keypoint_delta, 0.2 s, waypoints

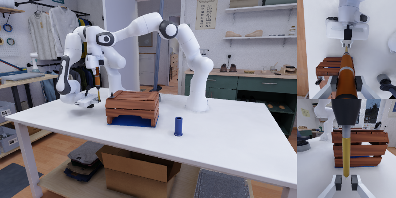R -359 374 1185, 97 4 -23, -23 0 -97, 18. L -351 168 1183, -1 100 0, 17 0 99, 31. Camera 468, 0 29 96, 100 1 0

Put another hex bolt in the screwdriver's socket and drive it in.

R499499501500503499500503499 L501485500494500469504500530
